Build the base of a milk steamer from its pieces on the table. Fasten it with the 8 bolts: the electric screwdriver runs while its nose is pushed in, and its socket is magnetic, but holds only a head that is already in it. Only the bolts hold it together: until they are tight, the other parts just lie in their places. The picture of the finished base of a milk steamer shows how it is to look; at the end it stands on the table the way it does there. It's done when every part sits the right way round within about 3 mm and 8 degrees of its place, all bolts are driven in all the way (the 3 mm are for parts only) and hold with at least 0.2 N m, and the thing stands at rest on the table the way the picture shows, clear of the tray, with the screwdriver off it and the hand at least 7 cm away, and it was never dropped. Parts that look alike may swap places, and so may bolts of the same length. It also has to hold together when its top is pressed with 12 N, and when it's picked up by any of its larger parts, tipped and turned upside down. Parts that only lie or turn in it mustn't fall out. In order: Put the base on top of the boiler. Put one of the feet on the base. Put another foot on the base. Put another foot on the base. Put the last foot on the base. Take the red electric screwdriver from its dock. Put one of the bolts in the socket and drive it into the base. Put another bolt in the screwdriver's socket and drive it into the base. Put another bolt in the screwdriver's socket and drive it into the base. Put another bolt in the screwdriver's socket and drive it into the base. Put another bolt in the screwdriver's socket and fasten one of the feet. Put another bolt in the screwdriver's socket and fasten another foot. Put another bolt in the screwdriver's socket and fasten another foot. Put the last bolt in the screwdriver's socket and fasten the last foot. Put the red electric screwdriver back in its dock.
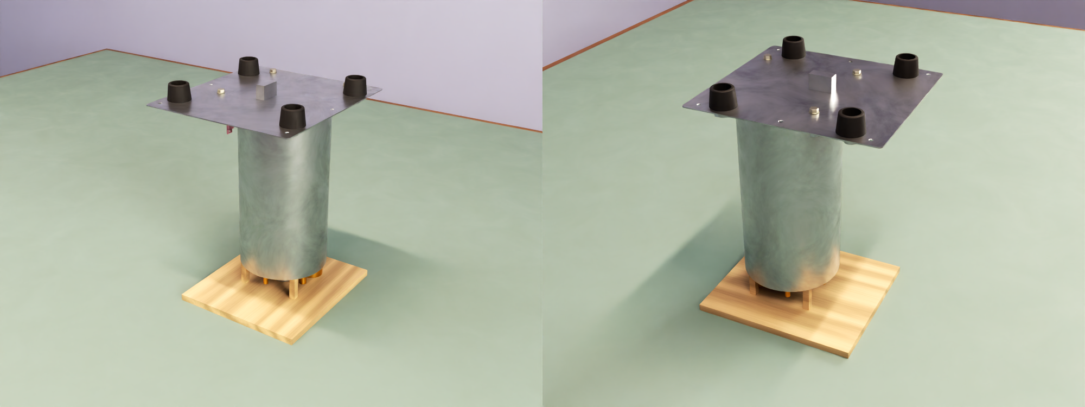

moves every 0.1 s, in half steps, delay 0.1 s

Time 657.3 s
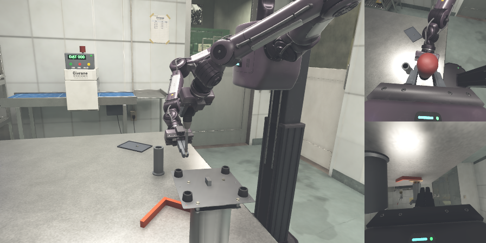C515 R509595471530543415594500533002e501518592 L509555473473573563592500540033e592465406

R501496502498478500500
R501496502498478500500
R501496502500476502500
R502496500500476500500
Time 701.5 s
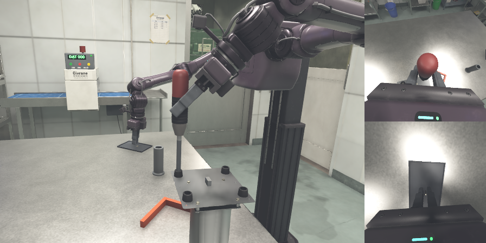C515 R447610544488599504530500595009e505525594 L501530376432573507510500600033e617482404

R501510502 L505496505
R504510501 L505494505
R504508501 L505488505
R501504502500498502500 L505484505
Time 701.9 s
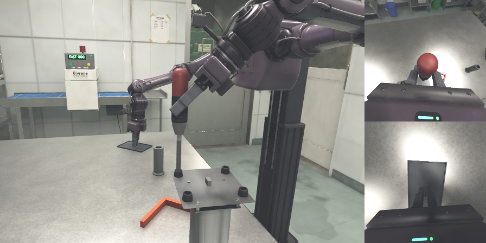C515 R447613543488599504530500595009e505526594 L500530376432573507510500600033e616482404

L505478505
R503500505 L505476505
L507484504
L505486503
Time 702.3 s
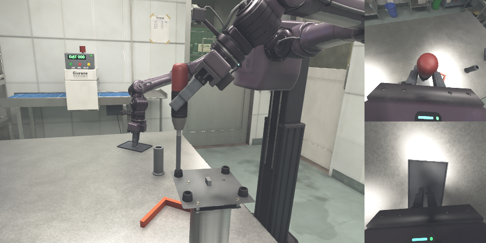C515 R447613543487599503529500596009e505526594 L500527376432573507510500600033e616480404

L505486503
L505486503
L505484505
L505484505
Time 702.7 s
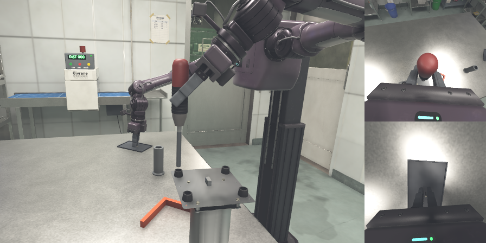C515 R447613543488599504529500596009e505526594 L500525376432573507510499600033e616478404

R501500502500500500491 L505484503
hold
hold
hold
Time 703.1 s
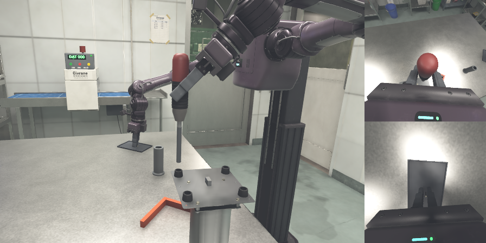C515 R447613543488599504529500596009e505526594 L500523376432573507510500600033e616477404

hold
hold
hold
hold
